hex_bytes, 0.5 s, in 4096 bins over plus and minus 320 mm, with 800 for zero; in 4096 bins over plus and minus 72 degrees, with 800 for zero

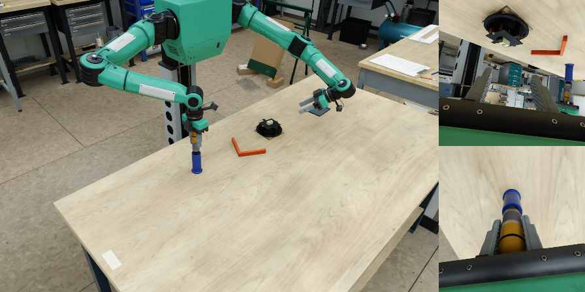R -93 811 1141, 0 100 -1, 68 -1 -73, 30. L 389 786 1392, -79 58 19, -23 0 -97, 60. Base. Camera 960, 0 59 81, 100 0 0

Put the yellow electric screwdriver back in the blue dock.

7FF8058067F67FD7FED0280080080080080080074E800800800
